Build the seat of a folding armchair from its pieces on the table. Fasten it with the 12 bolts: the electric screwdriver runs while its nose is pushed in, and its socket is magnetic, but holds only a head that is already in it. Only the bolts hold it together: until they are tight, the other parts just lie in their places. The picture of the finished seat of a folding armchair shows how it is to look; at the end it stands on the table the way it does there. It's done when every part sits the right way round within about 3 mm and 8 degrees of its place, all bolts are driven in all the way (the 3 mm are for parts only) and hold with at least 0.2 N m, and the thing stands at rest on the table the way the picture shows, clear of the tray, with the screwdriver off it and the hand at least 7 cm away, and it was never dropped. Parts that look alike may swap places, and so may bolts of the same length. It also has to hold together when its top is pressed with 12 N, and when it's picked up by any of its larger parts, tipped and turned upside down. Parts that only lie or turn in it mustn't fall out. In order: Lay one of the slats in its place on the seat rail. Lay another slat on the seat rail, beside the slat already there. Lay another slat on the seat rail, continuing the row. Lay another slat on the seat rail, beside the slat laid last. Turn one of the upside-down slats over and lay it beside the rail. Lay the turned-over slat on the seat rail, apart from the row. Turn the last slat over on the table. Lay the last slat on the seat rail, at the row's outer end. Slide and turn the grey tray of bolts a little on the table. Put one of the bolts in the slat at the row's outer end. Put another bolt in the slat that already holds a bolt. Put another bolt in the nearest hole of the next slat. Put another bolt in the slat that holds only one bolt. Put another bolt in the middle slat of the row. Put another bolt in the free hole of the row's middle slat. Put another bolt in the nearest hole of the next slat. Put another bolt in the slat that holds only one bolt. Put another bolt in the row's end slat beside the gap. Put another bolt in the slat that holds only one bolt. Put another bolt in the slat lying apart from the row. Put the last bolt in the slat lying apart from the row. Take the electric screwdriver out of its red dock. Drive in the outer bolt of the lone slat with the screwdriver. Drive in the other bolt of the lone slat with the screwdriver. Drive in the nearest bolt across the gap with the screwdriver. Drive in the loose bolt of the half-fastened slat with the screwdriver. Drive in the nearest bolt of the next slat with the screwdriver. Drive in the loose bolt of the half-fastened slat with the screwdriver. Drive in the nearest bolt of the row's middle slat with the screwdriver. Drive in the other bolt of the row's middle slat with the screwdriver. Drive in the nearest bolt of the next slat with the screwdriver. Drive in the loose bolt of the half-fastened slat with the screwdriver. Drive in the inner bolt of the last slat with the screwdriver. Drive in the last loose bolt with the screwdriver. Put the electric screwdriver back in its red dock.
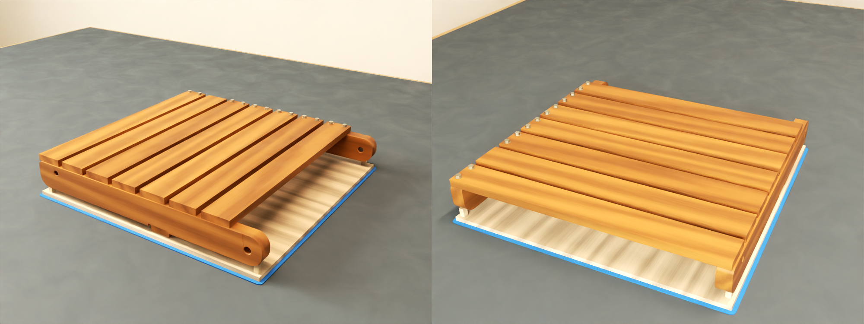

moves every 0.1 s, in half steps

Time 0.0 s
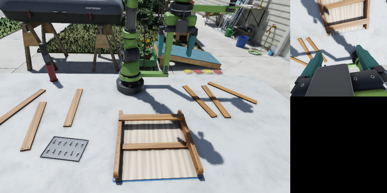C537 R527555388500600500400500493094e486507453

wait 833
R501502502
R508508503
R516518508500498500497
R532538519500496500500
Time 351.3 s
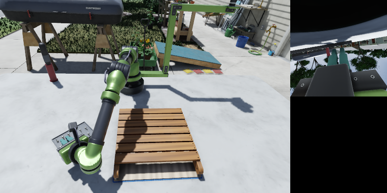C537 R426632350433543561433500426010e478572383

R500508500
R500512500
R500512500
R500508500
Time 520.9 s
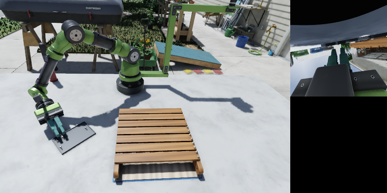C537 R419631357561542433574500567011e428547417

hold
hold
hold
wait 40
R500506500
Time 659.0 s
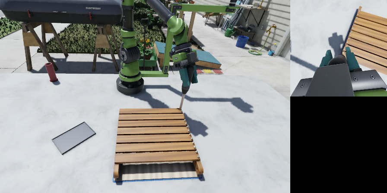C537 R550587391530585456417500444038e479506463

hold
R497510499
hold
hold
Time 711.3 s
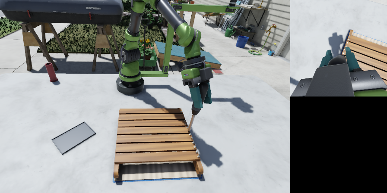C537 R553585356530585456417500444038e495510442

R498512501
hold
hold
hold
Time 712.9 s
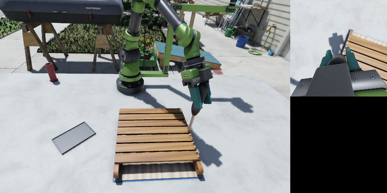C537 R552586356530584456417500444038e495510442

hold
hold
hold
R498512501
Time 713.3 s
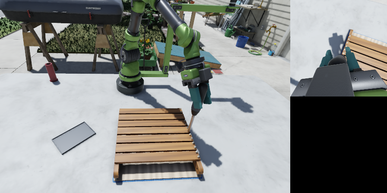C537 R552586356530584456417500444038e495510442

hold
hold
hold
R498512501
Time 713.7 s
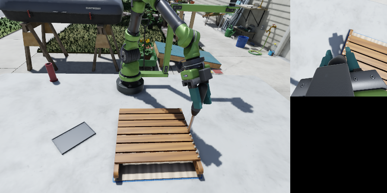C537 R552586356530584456417500444038e495510442

hold
hold
hold
hold
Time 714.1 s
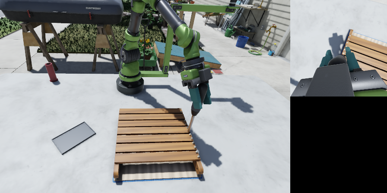C537 R552586356530584456417500444038e495510442

R500512500
hold
hold
hold
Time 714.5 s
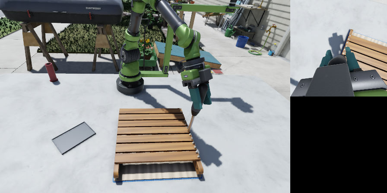C537 R552586356530584456417500444038e495510442

hold
hold
R500512500
hold
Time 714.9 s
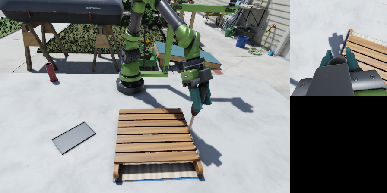C537 R552587356530584456417500444038e495510442

hold
hold
hold
hold
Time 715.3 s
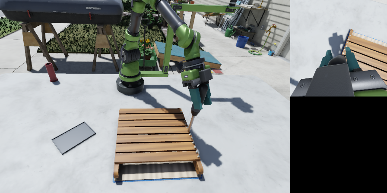C537 R553587356530585456417500444038e495510442

hold
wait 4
R498508501
R498498501
R499488503
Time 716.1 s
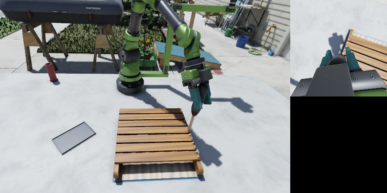C537 R552586356530584456417500444038e495510442

R499482509
R499478518
R499490524
R499502522
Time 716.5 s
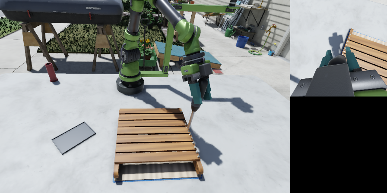C537 R552583359530584456417500444038e493509445

R499504513
R500500504
hold
hold
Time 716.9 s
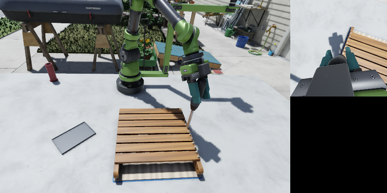C537 R552584361530585456417500444038e493509446

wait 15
R498500501
R498502501
R498508501
R500516500
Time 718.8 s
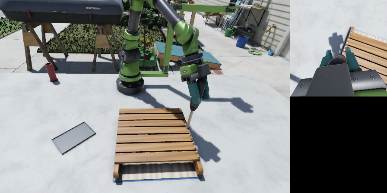C537 R552585361530585456417500444038e493509446

R499516498
R497514499
R497514499
hold
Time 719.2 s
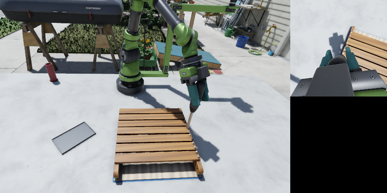C537 R552587361531584456417500444038e493509445

hold
R500510500
hold
hold
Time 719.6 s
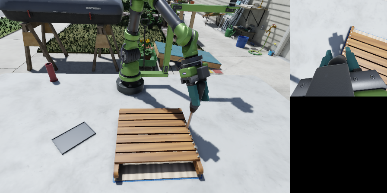C537 R552587361530585456417500444038e493509445

hold
hold
hold
hold
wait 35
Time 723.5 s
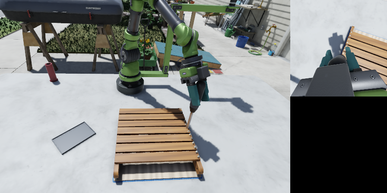C537 R552587361530585456417500444038e493509445

hold
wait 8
R498508501
R500498500
R499488498
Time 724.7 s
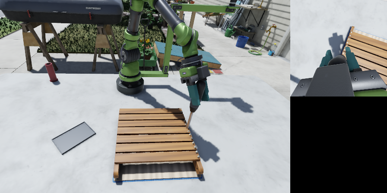C537 R552586361530584456417500444038e493509445

R499478492
R499466483
R502472464
R505492455
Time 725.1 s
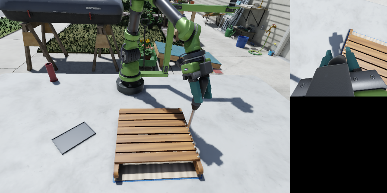C537 R552581357530585456417500444038e494509444

R503504460
R503508475
R502506488
hold
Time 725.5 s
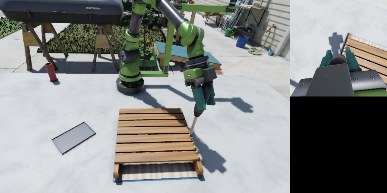C537 R553583351530585456417500444038e496511439

hold
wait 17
R498500501
hold
R498500501
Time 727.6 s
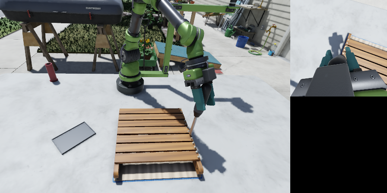C537 R553583351530585456417500444038e496511439

R500500500
R500506500
R498512501
R498514501
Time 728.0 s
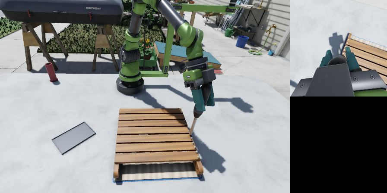C537 R553584351530584456417500444038e496511439

R498520501
hold
R501516502
hold
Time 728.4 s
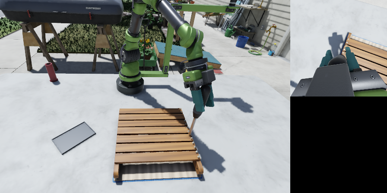C537 R553585351530585456417500444038e497511439

hold
hold
hold
hold
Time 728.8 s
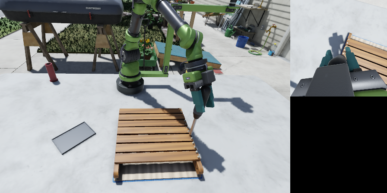C537 R553585351530584456417500444038e497511439

R498512501
hold
hold
R500512500
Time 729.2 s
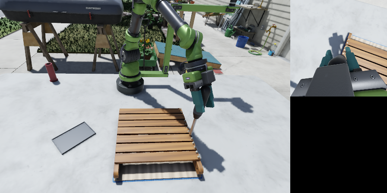C537 R553585351530584456417500444038e497511439

hold
R501512502
hold
hold
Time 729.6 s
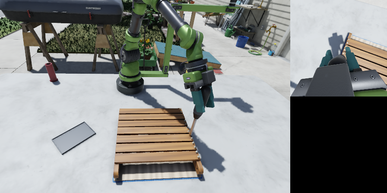C537 R553585351530584455417500444038e497511439

R498512501
R498514501
hold
hold
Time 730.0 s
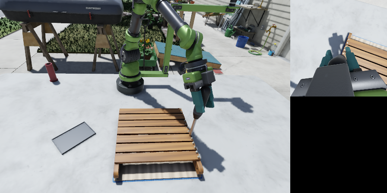C537 R553586351530584455417500444038e497511439

hold
hold
hold
R500512500
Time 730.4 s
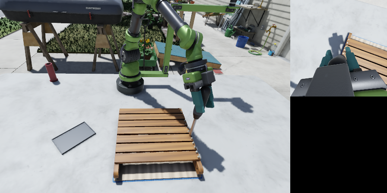C537 R553586351530584456417500444038e497511438

hold
hold
R500514500
hold
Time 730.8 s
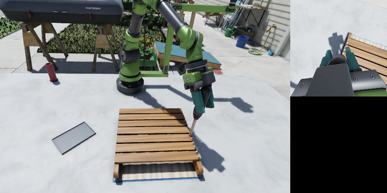C537 R553586351530585456417500444038e497511438

hold
R498512501
hold
hold
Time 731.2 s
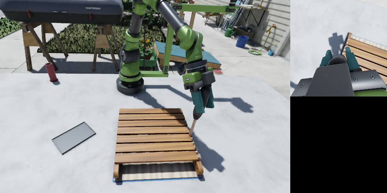C537 R553586351530584456417500444038e497511438

hold
hold
R498512501
R498514501
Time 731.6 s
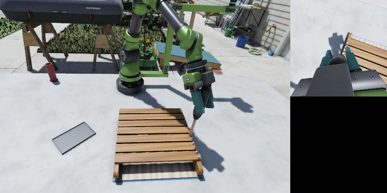C537 R553586351530584456417500444038e497511438

hold
hold
hold
hold
